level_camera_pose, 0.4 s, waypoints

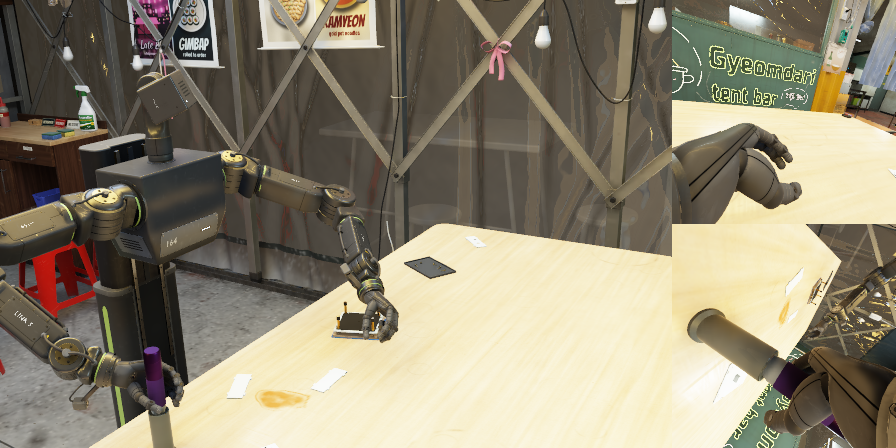R -345 713 1154, 71 35 -61, 61 12 78, 29, tips 13 17 105, 17 57 105, 4 58 105, -10 59 102, -23 58 92. L 51 734 1434, -34 59 -73, -85 13 50, 24, tips 13 -21 104, 20 -58 105, 6 -57 105, -8 -34 55, -18 -33 50. Base. Camera 837, -1 31 95, 100 5 0
R414678538571535439561512578029t500500500i500500500m500500500r500500500l500500500 L513684608466559427415513550024t500500500i500500500m500500500r500500500l500500500 B500500500

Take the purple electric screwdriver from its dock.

R414678538571535439561512578015t500509500i500494500m500494500r500491500l500492500 Lt500500501m500499500
